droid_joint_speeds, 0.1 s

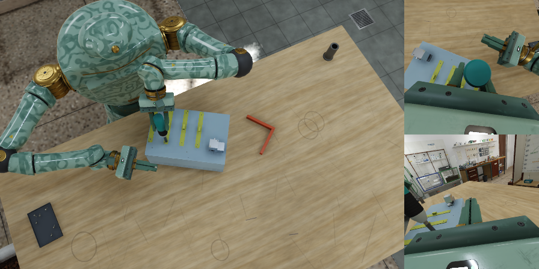R joints 116 50 -115 128 134 30 120, 550 -35 227, 58 82 -3, 82 -58 -1, 2. L joints 125 28 -70 130 124 -118 119, 448 44 297, 56 -21 -80, -38 -93 -2, 33. Torso joints 179. Base. Camera 864 8 1384, -29 13 -95, 43 90 0

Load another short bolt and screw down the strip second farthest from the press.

[0.00, -0.01, 0.00, -0.02, 0.00, -0.01, 0.01, 1.00, -0.13, 0.07, 0.05, 0.03, -0.05, 0.06, -0.09, 0.99, -0.001, 0.000, 0.000, 0.00]
